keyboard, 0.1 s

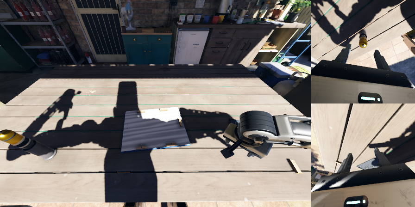R 331 421 154, 37 92 8, -64 20 74, 64. L -457 239 145, 0 100 0, 71 0 -70, 68. Base. Head 1 47. Camera 480, 0 73 68, 100 0 0

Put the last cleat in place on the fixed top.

R> d22 f1 s5 i2 e5 l2
